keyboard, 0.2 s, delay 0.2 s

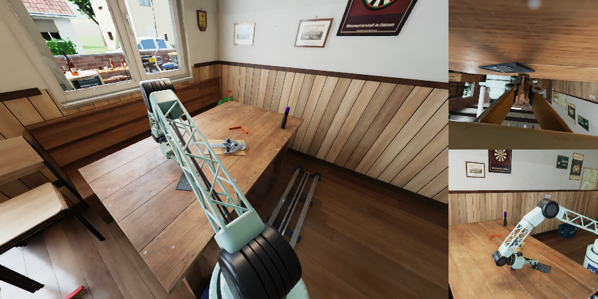R -209 657 674, 70 35 -62, 68 -6 73, 6. Base. Head -56 37. Camera 1456, 0 60 80, 100 0 0

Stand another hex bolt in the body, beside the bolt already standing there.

> d16 r16 w30 i11 e5 j5 x6
